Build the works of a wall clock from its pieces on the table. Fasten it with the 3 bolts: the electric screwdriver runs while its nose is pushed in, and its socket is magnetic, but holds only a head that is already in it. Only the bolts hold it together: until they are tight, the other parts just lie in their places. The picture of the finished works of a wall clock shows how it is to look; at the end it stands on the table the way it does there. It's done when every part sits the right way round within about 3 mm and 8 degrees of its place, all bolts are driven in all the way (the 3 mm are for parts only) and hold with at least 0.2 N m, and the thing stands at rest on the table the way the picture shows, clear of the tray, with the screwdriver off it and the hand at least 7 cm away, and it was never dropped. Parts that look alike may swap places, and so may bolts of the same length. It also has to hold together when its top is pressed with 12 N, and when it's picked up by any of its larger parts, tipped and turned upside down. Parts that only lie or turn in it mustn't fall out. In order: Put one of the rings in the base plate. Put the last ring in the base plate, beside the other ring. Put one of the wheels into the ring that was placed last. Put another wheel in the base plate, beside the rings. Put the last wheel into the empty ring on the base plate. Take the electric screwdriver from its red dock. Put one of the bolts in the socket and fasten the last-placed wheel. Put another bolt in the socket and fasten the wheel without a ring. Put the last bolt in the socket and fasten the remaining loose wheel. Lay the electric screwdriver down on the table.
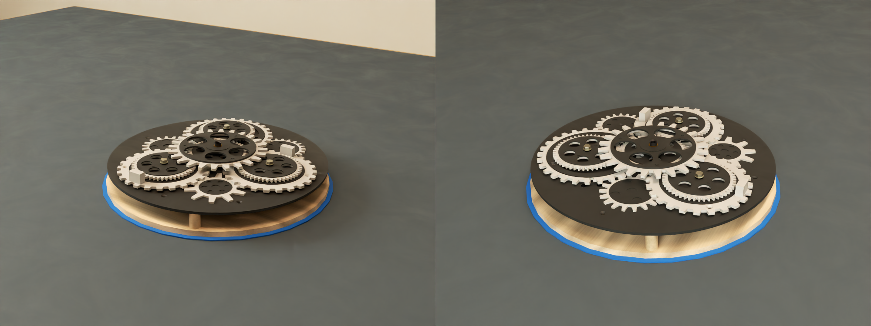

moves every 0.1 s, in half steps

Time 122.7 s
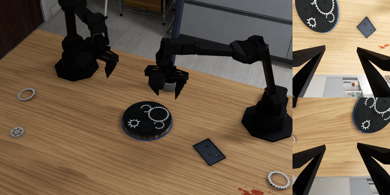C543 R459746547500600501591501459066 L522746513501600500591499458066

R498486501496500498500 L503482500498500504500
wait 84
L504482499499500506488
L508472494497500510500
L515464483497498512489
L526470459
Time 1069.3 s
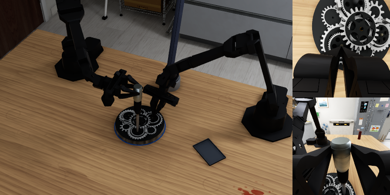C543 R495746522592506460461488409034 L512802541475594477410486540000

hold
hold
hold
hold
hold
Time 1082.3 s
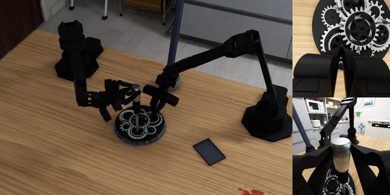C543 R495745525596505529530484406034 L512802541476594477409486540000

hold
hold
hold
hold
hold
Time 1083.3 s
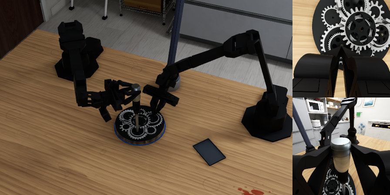C543 R494745525595504530530483406034 L512802541476594477409486540000

R479468506
R477468506494500489500
R475468504
R473468504494502492500
R473468504
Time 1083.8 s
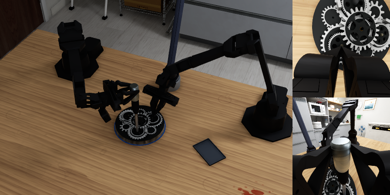C543 R493745526595501530530482406034 L512802541476594477409486540000

R473466501
R474464503
R476466502495502497500
hold
hold
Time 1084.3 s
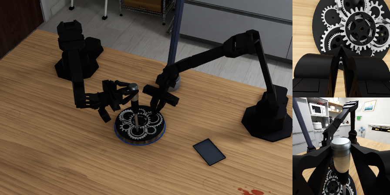C543 R492745526595499530530481406034 L512802541475594477409486540000

R477466500
hold
hold
hold
hold
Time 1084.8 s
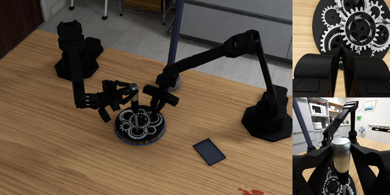C543 R492745526595499531530481406034 L512802541475594477409486540000

hold
hold
hold
hold
hold
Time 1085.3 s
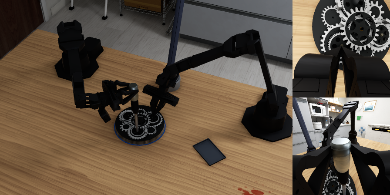C543 R492745526595499531530481407034 L512802541475594477409486540000

hold
hold
hold
hold
hold
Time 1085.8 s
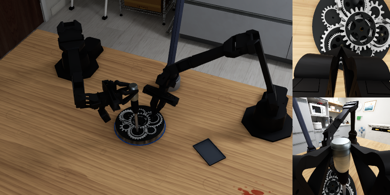C543 R492745526595499531530481407034 L512802541475594477409486540000

hold
hold
hold
hold
hold
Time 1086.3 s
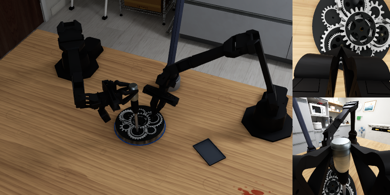C543 R492745526595499531530481406034 L512802541475594477409486540000

hold
hold
hold
hold
hold
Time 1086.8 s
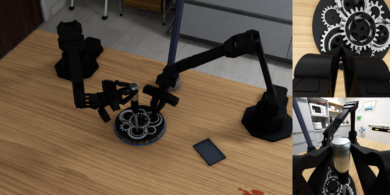C543 R492745526595499530530481406034 L512802541475594477409486540000

hold
hold
hold
hold
hold
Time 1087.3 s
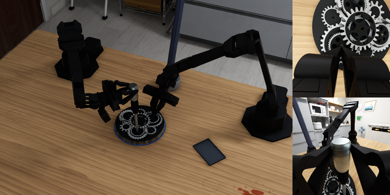C543 R492745526595499530530481406034 L512802541475594477409486540000

hold
hold
hold
hold
hold
